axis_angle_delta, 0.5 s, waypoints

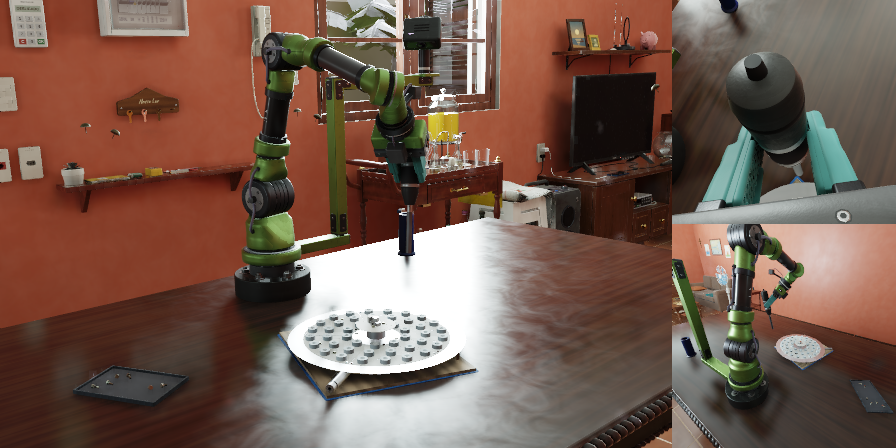R 302 134 1038, -33 56 -76, 85 53 2, 37. Camera 1256 -786 1228, -77 60 -21, 62 79 -3

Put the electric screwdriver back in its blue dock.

position: -12.9 15.7 2.5; rotation: -0.05 0.13 0.99 29.1; gripper: 0.0
